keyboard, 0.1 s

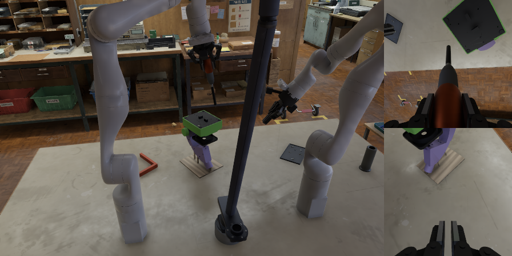R 313 580 1073, -60 80 2, 18 11 98, 8. L 53 337 1098, 19 93 31, -98 19 4, 34. Camera 813, -2 50 87, 100 3 0

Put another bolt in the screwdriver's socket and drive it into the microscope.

R> d17 f14 w6 k2 e2 l3 L> a3 f4 w3 j3 x34
